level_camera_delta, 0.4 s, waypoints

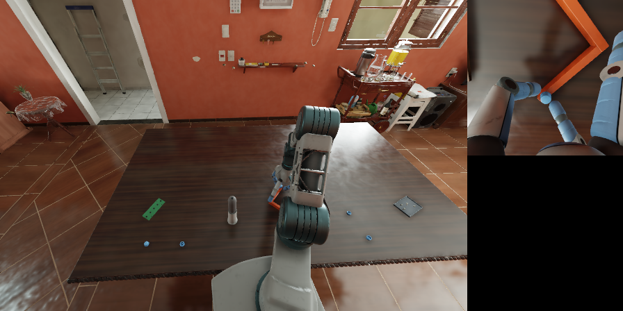R 259 775 563, 0 100 1, -78 -1 62, 27, tips 0 -23 158, 124 0 138, 0 23 158, -124 0 139. Base. Head -11 44. Camera 807, 0 70 72, 100 0 0

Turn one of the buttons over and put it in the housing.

R498500501500499500491t500505500i500500500m500494500r499500500
